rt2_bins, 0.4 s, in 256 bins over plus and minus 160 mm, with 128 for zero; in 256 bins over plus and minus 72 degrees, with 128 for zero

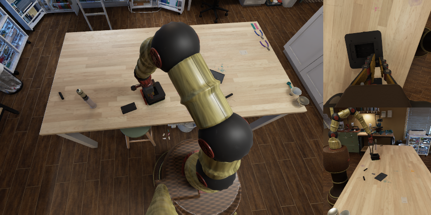R 526 213 106, 8 -11 -99, -96 -27 -5, 13. Base. Camera 37 191 965, 42 -4 -91, -9 -100 0

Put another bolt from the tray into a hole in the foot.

0 147 60 133 130 129 96 229 128 128 128
